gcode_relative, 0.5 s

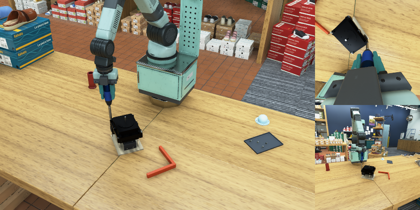R 410 -74 228, 0 1 -100, 42 -91 -1, 33. Camera 1320 670 973, -72 -40 -57, -48 88 0

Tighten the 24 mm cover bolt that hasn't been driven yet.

G91 G1 X0.0 Y0.0 Z-0.6 A0.0 B0.0 C0.0 S0.0
